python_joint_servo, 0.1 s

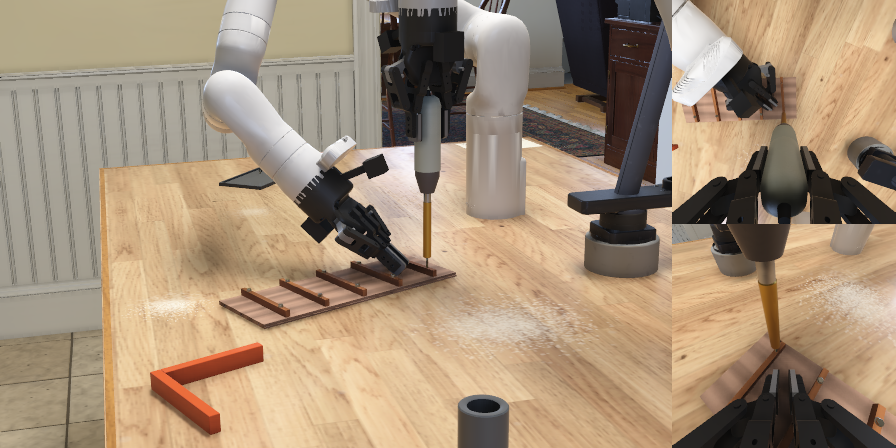R joints 5 59 -23 97 -19 58 142, 321 -50 32, -64 37 -68, 50 87 0, 10. L joints 43 22 -23 99 10 61 1, 271 -32 219, 0 0 -100, -94 -35 0, 36. Camera 678 1230 450, -21 -94 -27, -97 22 -3
right.servo_j([0.092, 1.030, -0.408, 1.700, -0.337, 1.018, 2.471])
right.gripper.move(0.010)
left.servo_j([0.745, 0.382, -0.406, 1.722, 0.172, 1.070, 0.011])
left.gripper.move(0.036)

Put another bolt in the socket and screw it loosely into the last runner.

right.servo_j([0.095, 1.035, -0.404, 1.702, -0.334, 1.007, 2.472])
left.servo_j([0.742, 0.382, -0.406, 1.726, 0.172, 1.066, 0.013])
left.gripper.move(0.026)
